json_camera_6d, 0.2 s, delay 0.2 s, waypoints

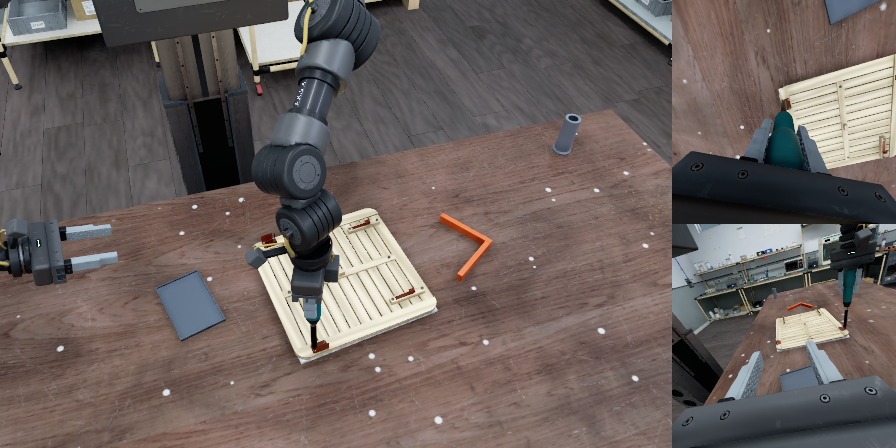R -406 36 1029, 89 -13 43, 40 68 -62, 59. L -41 132 990, -1 67 74, 9 -74 67, 34. Base. Camera 1007, 1 -67 -74
{"right": {"position": [-0.406, 0.036, 1.029], "rotation": [0.212, -0.724, -0.657, 0.399, 0.678, -0.618], "gripper": 0.059}, "left": {"position": [-0.041, 0.132, 0.990], "rotation": [-0.996, -0.073, 0.053, 0.090, -0.736, 0.671], "gripper": 0.034}, "base": [0.000, 0.000, 0.000]}

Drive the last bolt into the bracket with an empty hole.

{"right": {"position": [-0.406, 0.036, 1.029], "rotation": [0.217, -0.724, -0.654, 0.399, 0.678, -0.618], "gripper": 0.059}, "left": {"position": [-0.042, 0.139, 0.997], "rotation": [-0.996, -0.074, 0.053, 0.090, -0.736, 0.671], "gripper": 0.000}, "base": [0.000, 0.000, 0.000]}
